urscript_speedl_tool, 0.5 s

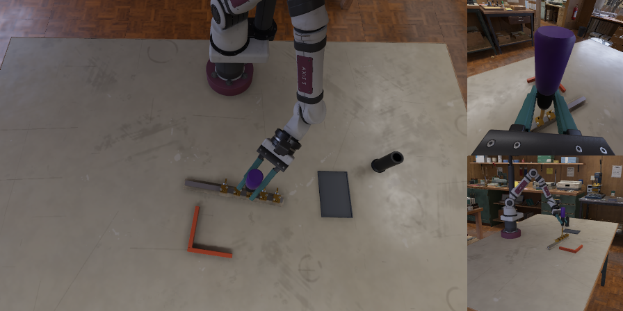R 42 616 102, -56 50 -66, -76 0 65, 29. Camera 781, 1 95 30, 100 -1 0

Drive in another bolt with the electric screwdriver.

speedl(in_tool([-0.006, 0.000, 0.004, 0.00, 0.00, 0.00]), a=5)
rq_move(255)
